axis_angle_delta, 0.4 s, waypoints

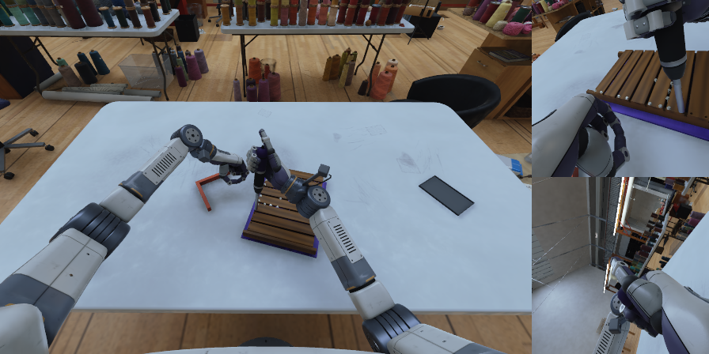R 539 63 249, -13 91 38, 99 13 3, 0, tips 67 95 78, 21 36 77, 5 36 75, -11 34 71, -29 45 71. L 606 96 55, -31 -17 -94, -49 87 0, 0, tips 18 -41 106, 20 -52 107, 7 -45 62, -10 -43 56, -22 -42 51. Base. Head 0 49. Camera 127 0 648, 65 0 -76, 0 -100 0

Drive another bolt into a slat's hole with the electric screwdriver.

right position: 3.8 -2.3 -0.3; rotation: 0.50 0.87 0.00 12.0; thumb: -0.3 0.0 0.2; index: 0.0 0.0 -0.5; middle: 0.0 0.2 -0.7; ring: 0.0 0.3 -0.6; little: 0.0 0.0 -0.1
left position: 0.0 0.0 0.0; thumb: 0.1 -0.5 -0.3; index: 0.0 0.5 -0.2; middle: 0.0 0.0 0.0; ring: 0.0 0.0 0.0; little: 0.0 0.0 0.0
base: 0.0 0.0 0.0
head: 0.1 0.0
